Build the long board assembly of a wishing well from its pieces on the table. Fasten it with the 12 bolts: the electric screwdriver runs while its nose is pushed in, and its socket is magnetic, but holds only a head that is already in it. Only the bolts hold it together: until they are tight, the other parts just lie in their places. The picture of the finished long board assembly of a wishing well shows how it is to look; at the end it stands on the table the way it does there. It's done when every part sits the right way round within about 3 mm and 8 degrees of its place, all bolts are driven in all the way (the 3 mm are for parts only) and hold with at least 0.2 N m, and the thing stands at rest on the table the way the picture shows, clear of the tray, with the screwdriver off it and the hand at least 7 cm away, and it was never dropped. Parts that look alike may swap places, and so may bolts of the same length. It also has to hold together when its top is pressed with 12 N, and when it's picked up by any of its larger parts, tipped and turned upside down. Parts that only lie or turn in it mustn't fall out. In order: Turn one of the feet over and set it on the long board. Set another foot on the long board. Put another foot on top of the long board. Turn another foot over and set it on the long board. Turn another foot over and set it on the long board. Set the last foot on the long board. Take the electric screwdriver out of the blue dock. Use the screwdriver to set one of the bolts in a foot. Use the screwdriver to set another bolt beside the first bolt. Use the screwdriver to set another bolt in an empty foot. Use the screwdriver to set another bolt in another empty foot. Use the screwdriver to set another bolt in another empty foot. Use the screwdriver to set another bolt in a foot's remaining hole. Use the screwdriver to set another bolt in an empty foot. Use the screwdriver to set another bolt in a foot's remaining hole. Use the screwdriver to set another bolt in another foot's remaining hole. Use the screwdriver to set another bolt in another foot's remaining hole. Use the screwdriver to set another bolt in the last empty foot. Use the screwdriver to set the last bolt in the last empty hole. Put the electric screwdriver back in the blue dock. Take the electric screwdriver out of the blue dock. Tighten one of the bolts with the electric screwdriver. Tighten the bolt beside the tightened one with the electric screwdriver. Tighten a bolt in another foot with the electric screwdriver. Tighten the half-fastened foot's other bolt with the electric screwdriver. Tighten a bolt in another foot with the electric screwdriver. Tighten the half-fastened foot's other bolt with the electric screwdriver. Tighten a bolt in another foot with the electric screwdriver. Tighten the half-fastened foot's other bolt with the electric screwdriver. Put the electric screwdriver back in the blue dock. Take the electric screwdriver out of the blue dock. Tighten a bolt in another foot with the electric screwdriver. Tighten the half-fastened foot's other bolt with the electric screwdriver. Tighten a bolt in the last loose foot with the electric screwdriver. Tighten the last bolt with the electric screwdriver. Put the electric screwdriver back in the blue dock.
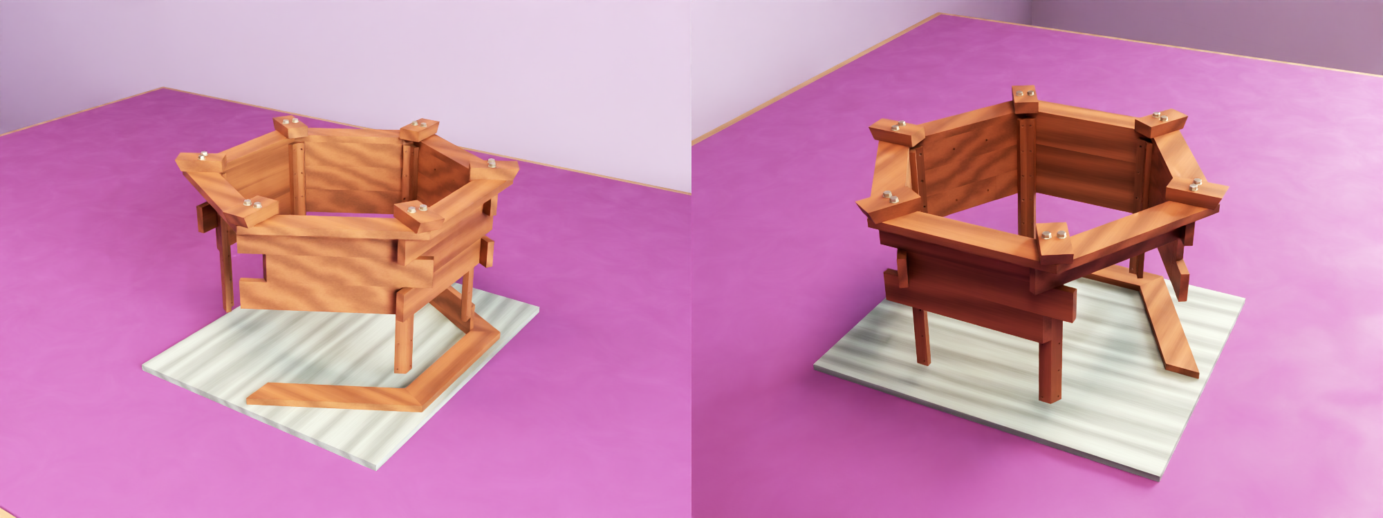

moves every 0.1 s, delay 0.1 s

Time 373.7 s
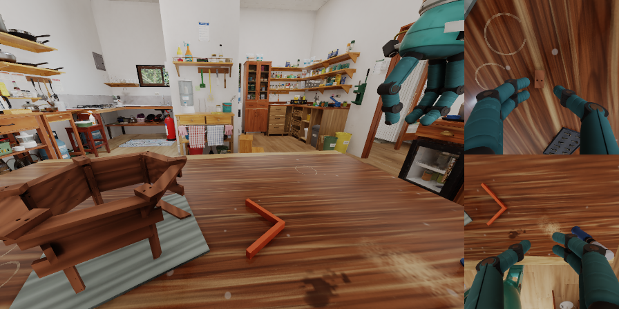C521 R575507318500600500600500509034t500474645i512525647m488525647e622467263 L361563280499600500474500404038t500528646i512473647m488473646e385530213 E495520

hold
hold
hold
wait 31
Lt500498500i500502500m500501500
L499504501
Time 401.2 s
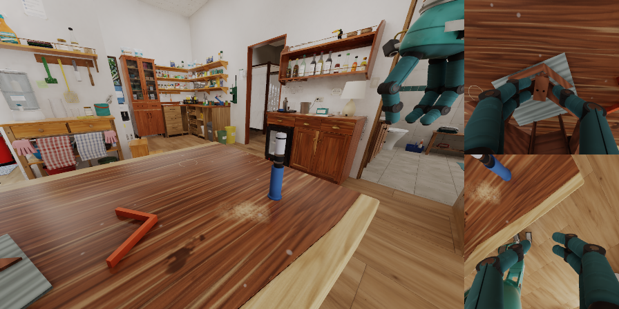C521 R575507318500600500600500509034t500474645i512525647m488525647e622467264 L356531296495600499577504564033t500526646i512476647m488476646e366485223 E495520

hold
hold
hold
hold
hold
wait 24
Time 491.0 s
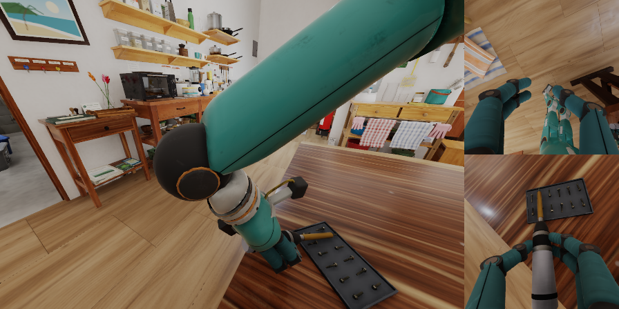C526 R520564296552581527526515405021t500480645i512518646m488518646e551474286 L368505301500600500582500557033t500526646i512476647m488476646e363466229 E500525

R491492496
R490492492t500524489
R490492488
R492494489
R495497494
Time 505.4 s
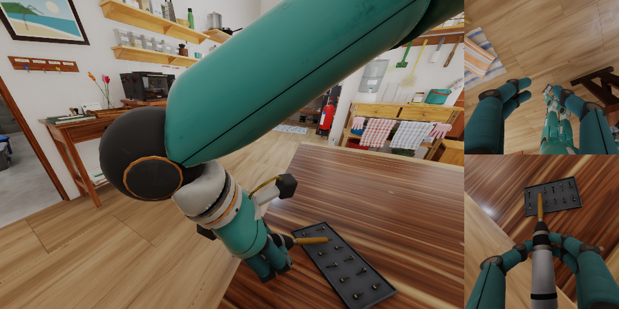C526 R514560292551581527526515405021t500480645i512518646m488518646e547472286 L368505301500600500582500557033t500526646i512476647m488476646e363466229 E500525

hold
hold
hold
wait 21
Ri500478490
hold
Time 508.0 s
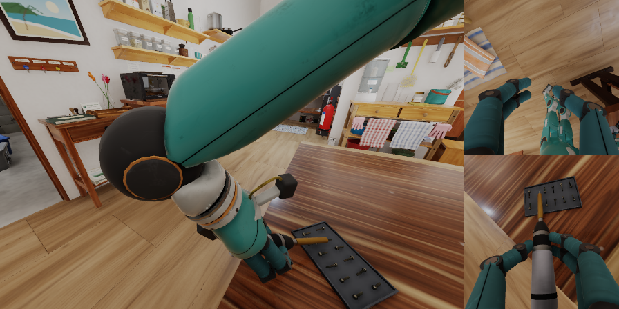C526 R514560292551581527526515405021t500480645i512518646m488518646e547472286 L368505301500600500582500557033t500526646i512476647m488476646e363466229 E500525

hold
hold
hold
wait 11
R501497500500501500500
R502486501500501501500
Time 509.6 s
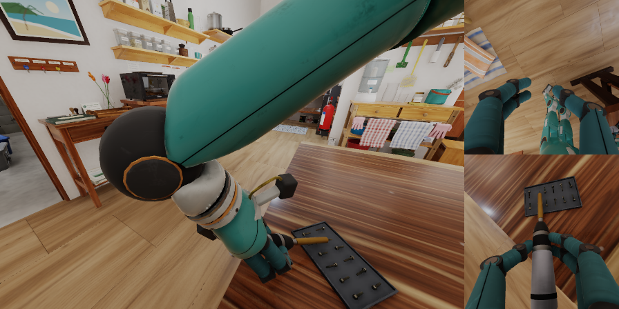C526 R514560292551581527526515405021t500480645i512518646m488518646e547472286 L368505301500600500582500557033t500526646i512476647m488476646e363466229 E500525

R505473502499502503500
R514464504498504507500e533469501
R525460506497507511500
R536461506497509512500
R544466505497510512500
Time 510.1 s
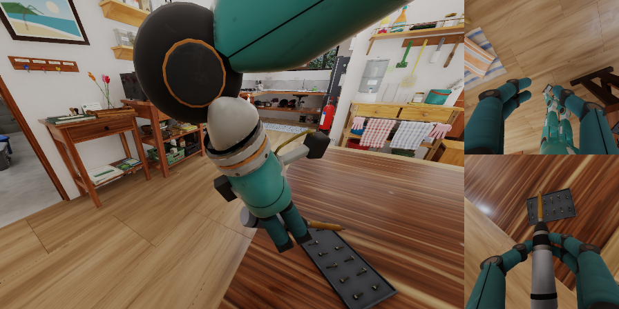C526 R521546293544587522518515403021t500480645i512518646m488518646e561461286 L368505301500600500582500557033t500526646i512476647m488476646e364466229 E500525

R547468506497510513500i500479491
R548469507498511513500
R549471507499513512500
R550472507499514511500e559484459
R550474506500514511500m500480492
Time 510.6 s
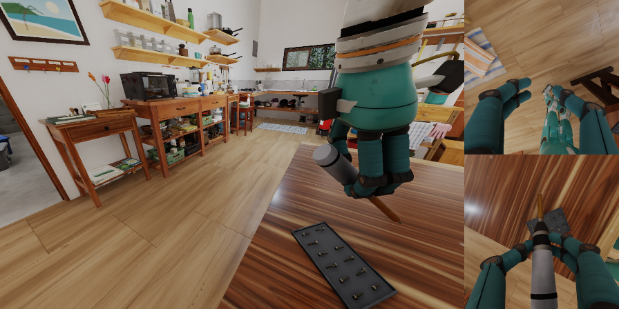C526 R545529297525596511494512401021t500480645i512518646m488518646e599450273 L368505301500600500582500557033t500526646i512476647m488476646e363466229 E500525

R549476506501514511500
R550477505501515510500
R550476504502516510500
R550476503502517510500
R550477502503517509500
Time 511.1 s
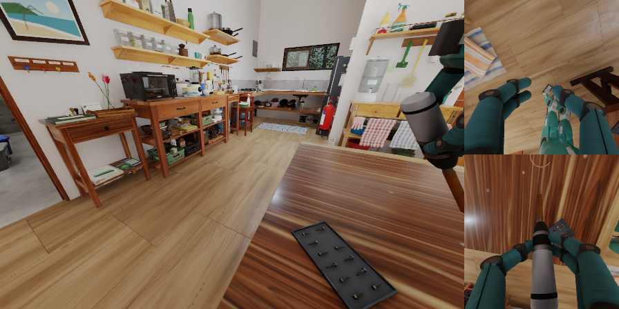C526 R572516300507599507465509407021t500480645i512518646m488518646e624445248 L368505301500600500582500557033t500526646i512476647m488476646e363466229 E500525

R551478501503518508500
R551478500504519508500
R551479498504520507500
R551479497505521507500
R551480496505521506500
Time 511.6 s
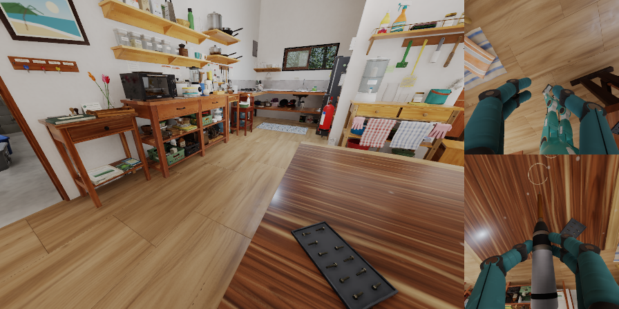C526 R599504301494599514434506425021t500480645i512518646m488518646e634444225 L368505301500600500582500557033t500526646i512476647m488476646e363466229 E500525

R552482495506522505500
R550483494506523505500
R550482492506524504500
R550481490506526503500
R550482488507527503500e500503475
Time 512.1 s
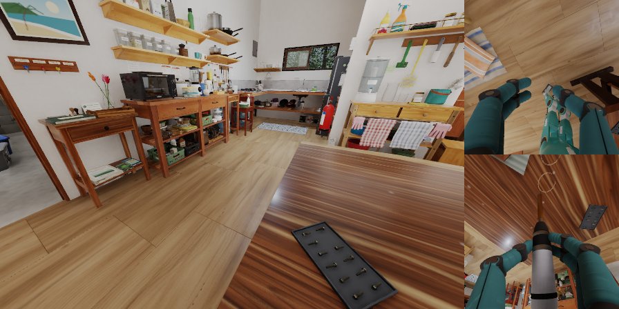C526 R627494298492596527408504460021t500480645i512518646m488518646e636444208 L368505301500600500582500557033t500526646i512476647m488476646e363466229 E500525

R549483486507527502500
R548485485506527501500
R546488484506528500500
R542491485506528500500
R541491487506529499500e500502490
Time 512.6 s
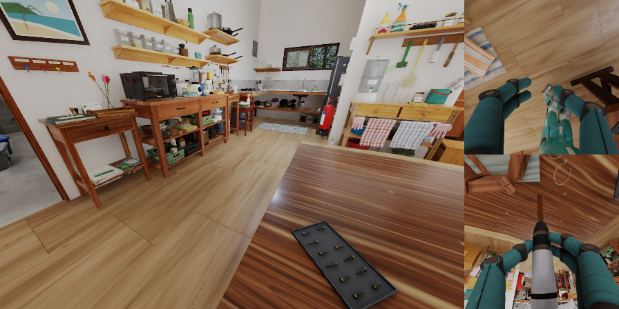C526 R654486291506592540401502511021t500480645i512518646m488518646e636444196 L368505301500600500582500557033t500526646i512476647m488476646e363466229 E500525

R540492488505529499500
R538494488504528498500
R537498488503528498500
R534497490504528498500
R532497491503529497500
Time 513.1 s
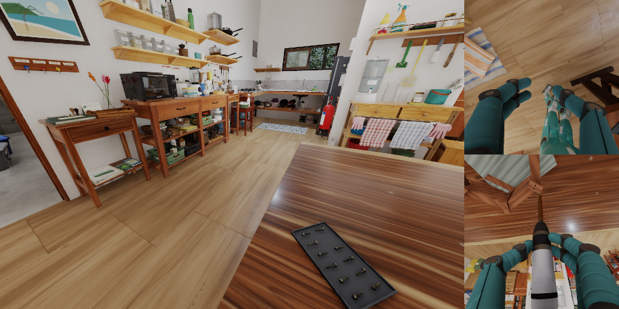C526 R676483285529588538421500561021t500480645i512518646m488518646e635445193 L368505301500600500583500557033t500526646i512476647m488476646e364466229 E500525

R530499492502528497500
R529500492502528497500
R528500492502529497500
R527499492502528498500
R525499493501526498500
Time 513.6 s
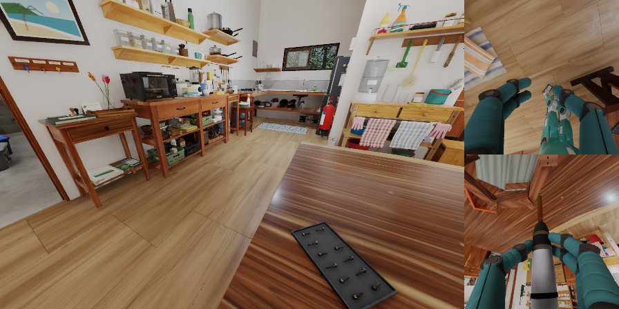C526 R694483280550584520463499593021t500480645i512518646m488518646e636444200 L368505301500600500582500557033t500526646i512476647m488476646e364466229 E500525

R521501496500523498500
R516505498500519498500
R512509499500514498500
R508512499500508499500
R504513499500503500500
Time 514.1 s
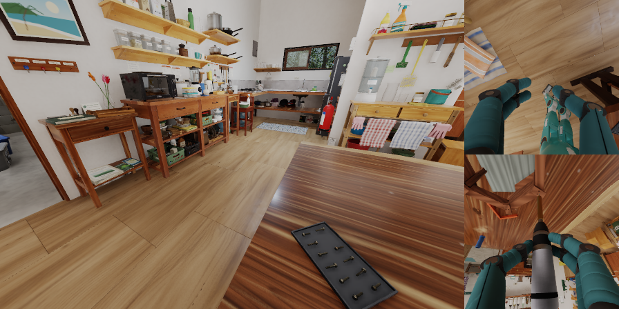C526 R705485277556583500502499600021t500480645i512518646m488518646e636445212 L368505301500600500582500557033t500526646i512476647m488476646e364466229 E500525

R501508499
hold
Rm500479491
hold
hold
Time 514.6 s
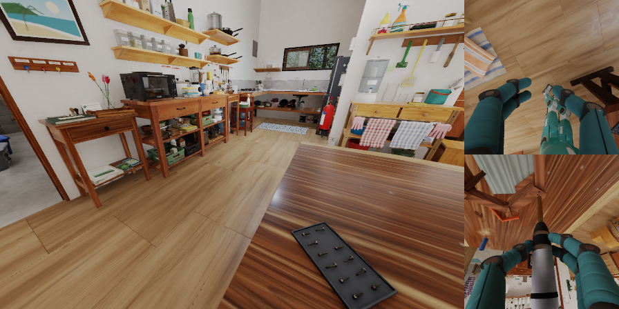C526 R706489277556583498505499600021t500480645i512518646m488518646e636446213 L368505301500600500582500557033t500526646i512476647m488476646e364466229 E500525

hold
hold
hold
hold
hold
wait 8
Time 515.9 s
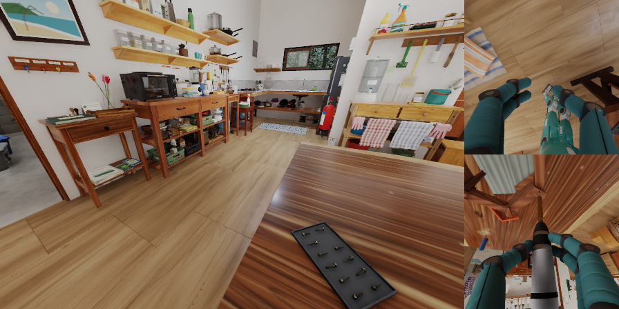C526 R706489277556583498505499600021t500480645i512518646m488518646e636446213 L368505301500600500582500557033t500526646i512476647m488476646e364466229 E500525

hold
hold
hold
hold
hold
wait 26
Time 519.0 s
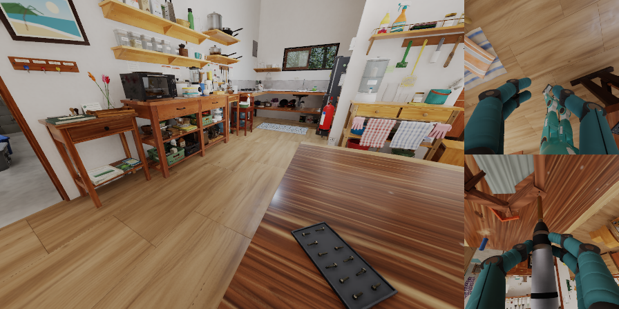C526 R706489277556583498505499600021t500480645i512518646m488518646e636446213 L368505301500600500582500557033t500526646i512476647m488476646e364466229 E500525

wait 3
R499501500
R499503500
R499504500
R499503500
R499502500
R499502500
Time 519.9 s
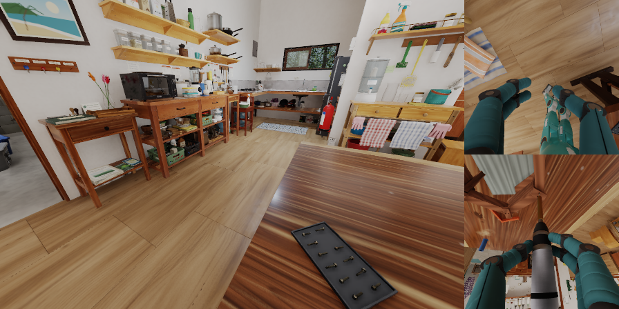C526 R706490277556583498505499600021t500480645i512518646m488518646e636446213 L368505301500600500582500557033t500526646i512476647m488476646e364466229 E500525

R500503500
R500503500
R500504500
R500504500
R500504499
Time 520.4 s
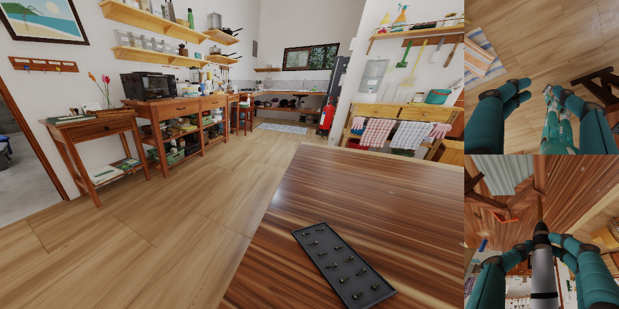C526 R706492277556583498505499600021t500480645i512518646m488518646e636446213 L368505301500600500582500557033t500526646i512476647m488476646e363466229 E500525

R499504499
R499504500
R500503500
R500504501
R500505501
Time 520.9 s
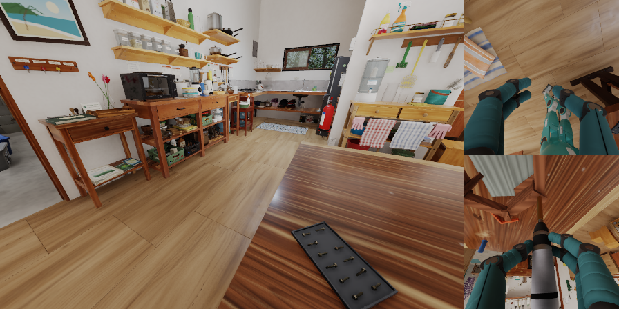C526 R706494277557582498505499600020t500480645i512518646m488518646e637446213 L368505301500600500582500557033t500526646i512476647m488476646e364466229 E500525

hold
R501504500
R501504500
hold
hold
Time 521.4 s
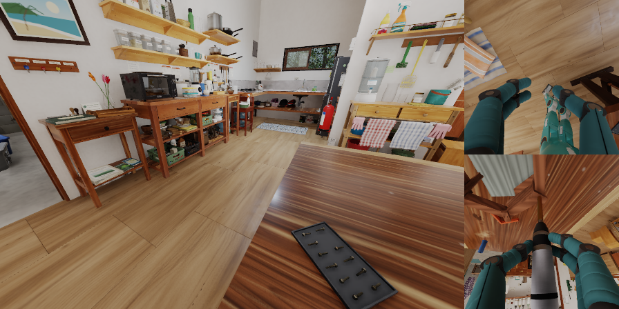C526 R706495277557582498505499600020t500480645i512518646m488518646e637446213 L368505301500600500582500557033t500526646i512476647m488476646e364466229 E500525

hold
R500504500
hold
hold
hold
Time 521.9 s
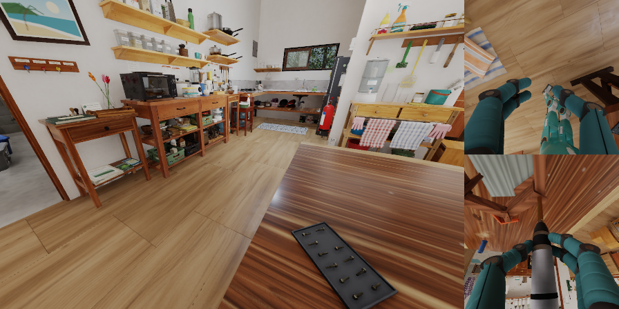C526 R706495277557582498505499600020t500480645i512518646m488518646e637446213 L368505301500600500582500557033t500526646i512476647m488476646e364466229 E500525

hold
hold
hold
hold
hold
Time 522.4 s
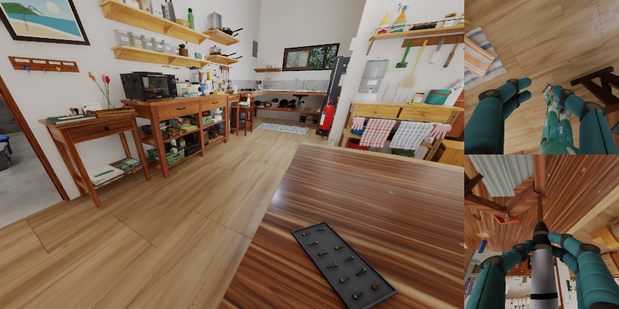C526 R706495277557582498505499600020t500480645i512518646m488518646e637446213 L368505301500600500582500557033t500526646i512476647m488476646e364466229 E500525

R501501500
R501498500
R501495501
R501491501
R502487500
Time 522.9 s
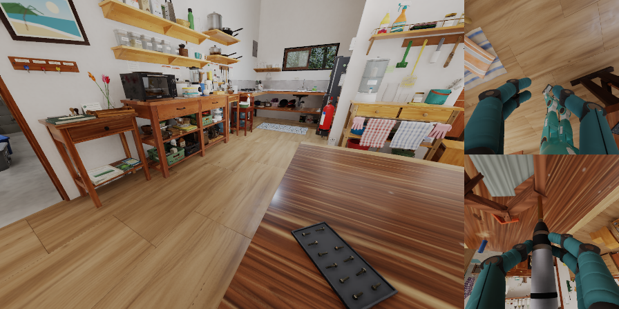C526 R706494277556583498505499600020t500480645i512518646m488518646e636446213 L368505301500600500582500557033t500526646i512476647m488476646e363466229 E500525

R502487499
R503490500
R503493500
R502496500
R500497500
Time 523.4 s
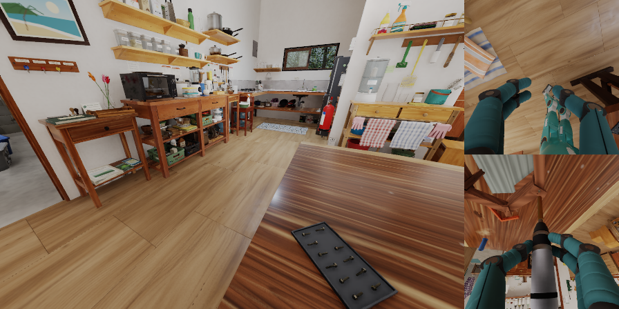C526 R707489277556583498505499600020t500480645i512518646m488518646e636446214 L368505301500600500582500557033t500526646i512476647m488476646e363466229 E500525

hold
hold
hold
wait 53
E486500
E459500
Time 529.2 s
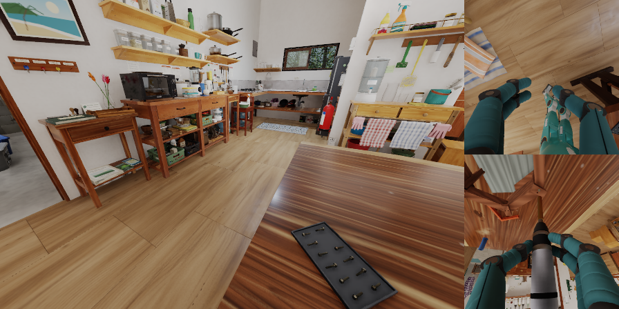C526 R707488278556583498505499600020t500480645i512518646m488518646e636446214 L367505301500600500582500557033t500526646i512476647m488476646e364466228 E500525

E425500
Ri500480492 E395500
E379500
E380500
E399500
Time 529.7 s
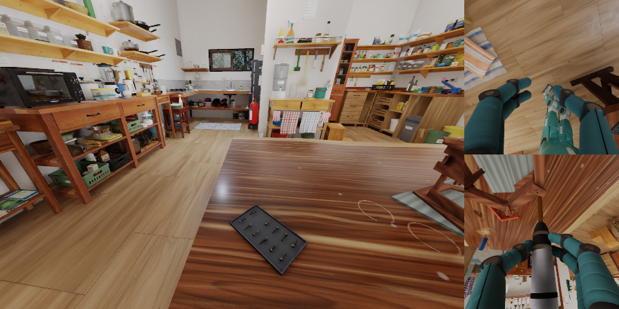C526 R662488365551583524459499591020t500480645i512518646m488518646e627446277 L348505234500600500548500588033t500526646i512476647m488476646e376466167 E473525

E432500
hold
hold
hold
hold
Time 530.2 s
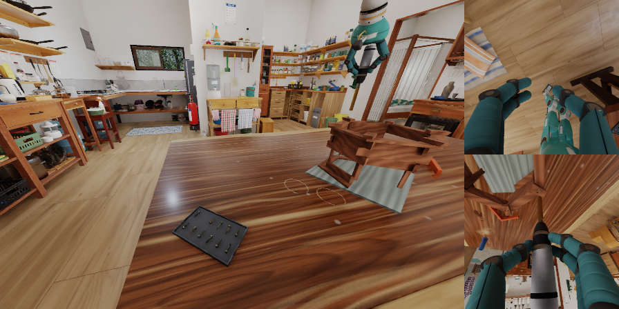C526 R613488407542583538434499575020t500480645i512518646m488518646e606446312 L352505188500600500520500598033t500526646i512476647m488476646e399466133 E456525

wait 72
R498495502501500500500
R495486505502498501500
R487484512505494502500
R476489522509490502500
R466496530512487503500
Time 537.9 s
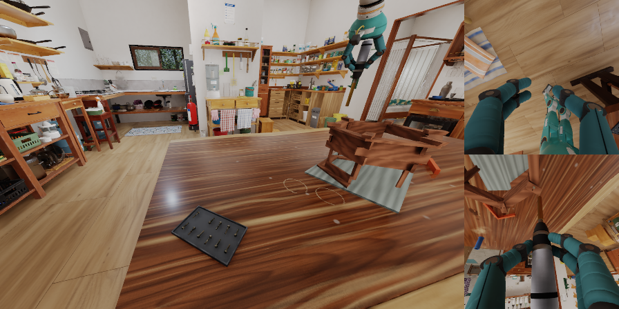C526 R610484410539582542431495572020t500480645i512518646m488518646e605446313 L352505188500600500520500598033t500526646i512476647m488476646e399466133 E456525

R459502531513486504500
R457505529513485505500
R457507527513485506500
R456506524513485506500
R453504521513484507500
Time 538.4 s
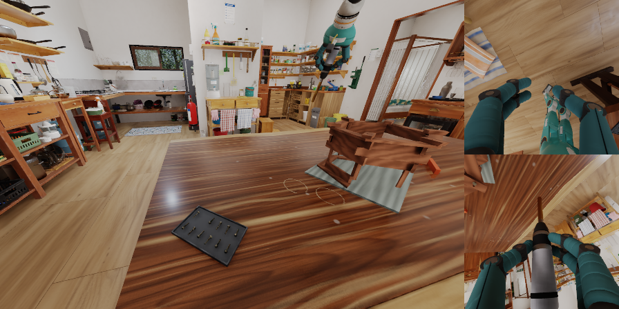C526 R589485426518571568417475549020t500480645i512518646m488518646e602447316 L352505188500600500520500598033t500526646i512476647m488476646e399466133 E456525

R451499518513484508500e494500504
R450495514512485508500
R450490511513485508500
R451494509512485508500
R451489506512484510500
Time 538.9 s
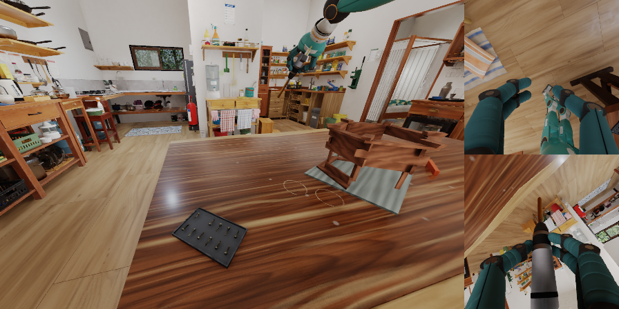C526 R561485435488554583412455516020t500480645i512518646m488518646e598450318 L352507188500600500520500598033t500526646i512476647m488476646e399467133 E456525

R451487501512484510500
R453487497512485510500
R451486494512484512500
R456488492511486511500
R466490490509489510500
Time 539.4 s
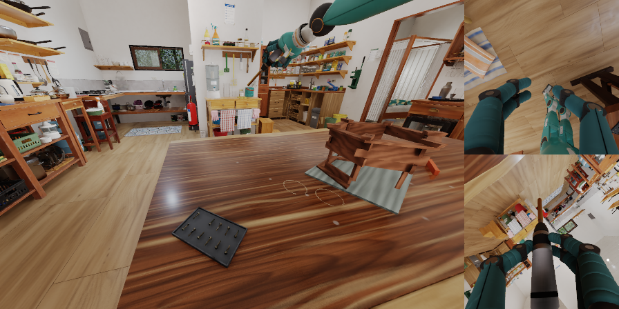C526 R534478436454529584423439480020t500480645i512518646m488517646e595453321 L352506188500600500520500598033t500526646i512476647m488476646e399467133 E456525

R472491489507490508500e501513503
R473491489507490508500e502519504
R469490485508489510500e501523504
R467475479511487514500e501519501 Le503497500
R466473471512484516500
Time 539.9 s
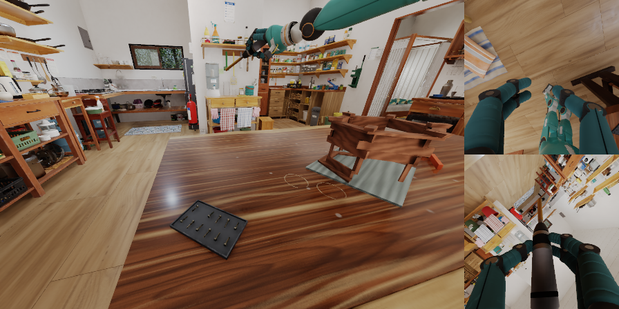C526 R516466430435509576441432457020t500480645i512518646m488517646e595453323 L352500188501600499520500598033t500526646i512476647m488476646e398460133 E456525

R466476466510482517500
R468481464506480516500
R468501463501478512500
R471510463496478509500e493505502
R474518462492478504500
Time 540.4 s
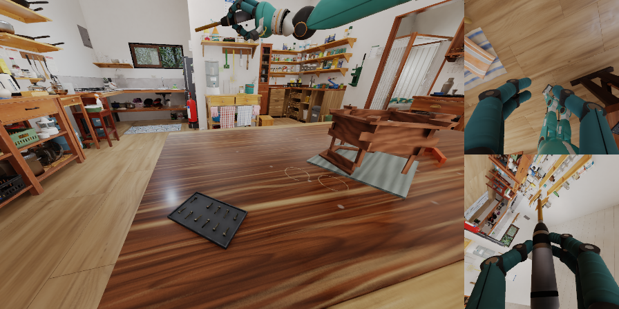C526 R497451411415478549480427434020t500480645i512518646m488517646e594453325 L352493188500600500520500598033t500526646i512476647m488476646e398454133 E456525

R477525461490479500500e494502501
R481519461490480499500i500481492 Le504495500
R482529456486478497500e495499500
R486522458487480496500
R487533458485480492500
